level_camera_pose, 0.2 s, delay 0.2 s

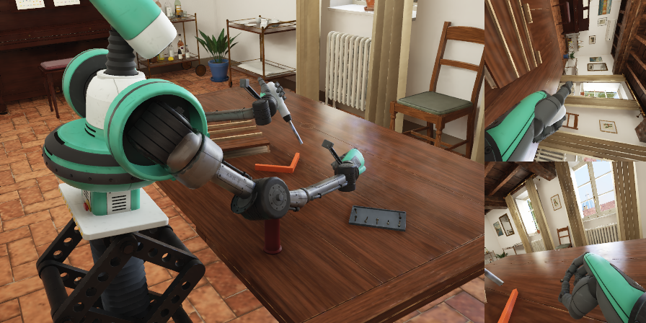R 278 635 1370, -30 49 82, 81 -32 48, 0, tips 18 41 105, 19 53 107, 7 45 63, -10 43 56, -22 42 51. L 121 419 1563, 69 -40 61, 41 -47 -78, 0, tips 68 -94 79, 21 -36 79, 5 -30 68, -11 -28 64, -27 -33 70. Base. Camera 706, -2 41 91, 100 4 0
R569659593470549582581468548000t500500500i500500500m500500500r500500500l500500500 L530605641569460561541453422000t500500500i500500500m500500500r500500500l500500500 B500500500

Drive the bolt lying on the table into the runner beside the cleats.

R569659593470549582581468549000t501512493i503487491m500499501l501500500 L545607627564461566539443428000t496499502i501499494m500498494r499498496l500499497
